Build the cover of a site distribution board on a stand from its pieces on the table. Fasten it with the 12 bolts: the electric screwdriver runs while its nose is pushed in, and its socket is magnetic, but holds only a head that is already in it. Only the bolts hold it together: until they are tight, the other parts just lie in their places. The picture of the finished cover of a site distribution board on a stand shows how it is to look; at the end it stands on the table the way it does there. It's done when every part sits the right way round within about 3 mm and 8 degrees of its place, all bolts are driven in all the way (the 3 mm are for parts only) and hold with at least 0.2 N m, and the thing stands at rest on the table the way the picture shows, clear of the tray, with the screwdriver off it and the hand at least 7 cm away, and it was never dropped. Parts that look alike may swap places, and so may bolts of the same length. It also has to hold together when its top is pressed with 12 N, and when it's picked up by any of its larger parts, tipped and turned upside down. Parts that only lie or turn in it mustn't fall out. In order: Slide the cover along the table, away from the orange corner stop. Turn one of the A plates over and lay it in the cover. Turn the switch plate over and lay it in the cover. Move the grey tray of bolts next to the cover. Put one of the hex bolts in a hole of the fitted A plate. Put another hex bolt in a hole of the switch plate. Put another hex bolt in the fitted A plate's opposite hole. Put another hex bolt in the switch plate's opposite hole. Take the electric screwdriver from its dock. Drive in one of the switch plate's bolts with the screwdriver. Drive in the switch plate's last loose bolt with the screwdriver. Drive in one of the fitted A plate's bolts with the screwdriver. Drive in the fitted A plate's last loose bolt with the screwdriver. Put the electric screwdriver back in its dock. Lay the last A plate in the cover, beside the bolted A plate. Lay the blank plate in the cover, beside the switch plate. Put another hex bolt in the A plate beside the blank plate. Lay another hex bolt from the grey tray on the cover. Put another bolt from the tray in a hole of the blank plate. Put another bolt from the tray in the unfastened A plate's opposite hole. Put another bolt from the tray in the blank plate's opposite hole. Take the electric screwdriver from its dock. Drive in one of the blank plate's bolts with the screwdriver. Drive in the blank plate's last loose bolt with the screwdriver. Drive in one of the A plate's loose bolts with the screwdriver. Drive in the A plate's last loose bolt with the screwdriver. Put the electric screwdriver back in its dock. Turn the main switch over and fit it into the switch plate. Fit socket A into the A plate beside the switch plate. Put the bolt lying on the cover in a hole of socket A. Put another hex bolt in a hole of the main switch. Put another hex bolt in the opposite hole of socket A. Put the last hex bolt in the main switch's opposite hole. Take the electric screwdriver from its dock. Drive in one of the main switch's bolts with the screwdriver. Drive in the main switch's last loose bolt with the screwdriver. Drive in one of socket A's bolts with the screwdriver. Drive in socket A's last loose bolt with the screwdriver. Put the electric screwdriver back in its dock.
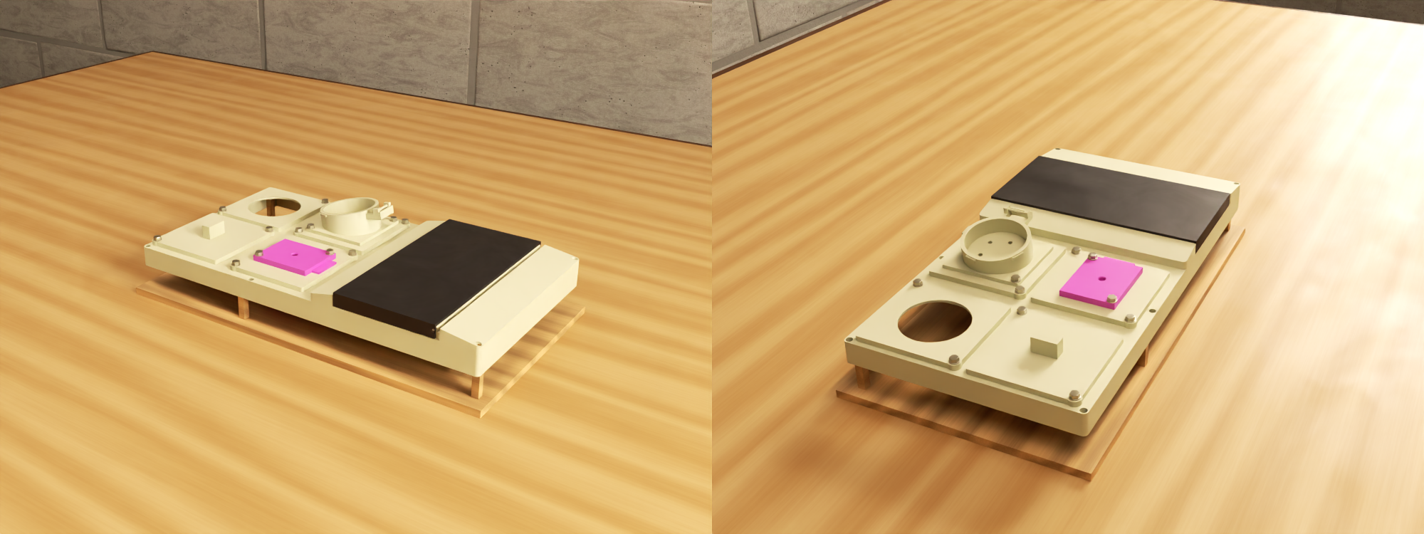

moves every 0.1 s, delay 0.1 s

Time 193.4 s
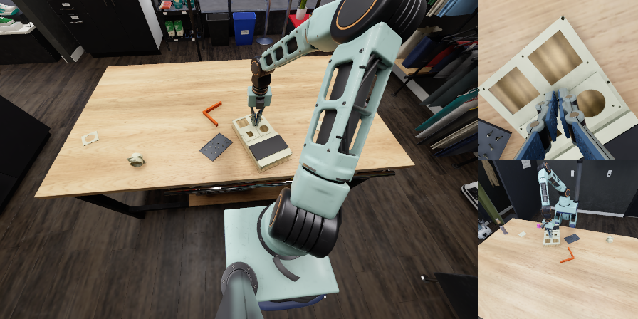C560 R522650390499600499600501504005e553526328

R500503500
hold
R501503500500507500500
R502503500500518500500
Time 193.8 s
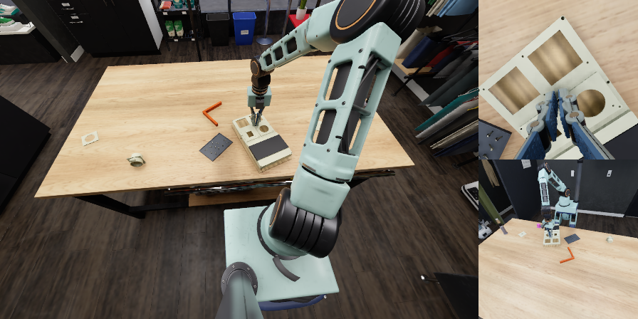C560 R522650390500600499600500503005e553526328

R502503499500525500500
R502503499500527499500
R502503499500528499500
R502503499500527499500
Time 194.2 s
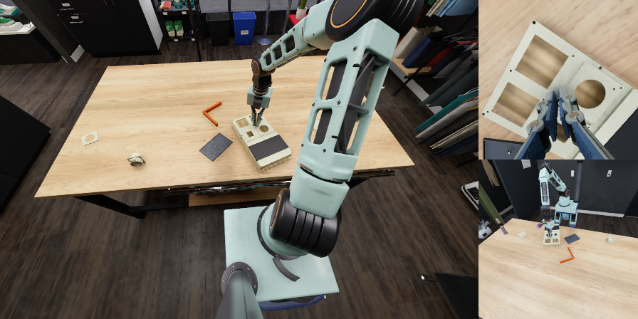C560 R522650390499600499594500466005e550525328

R502504498500527500500
R502504498500528500500
R502503498499528500500
R502503498499528499500
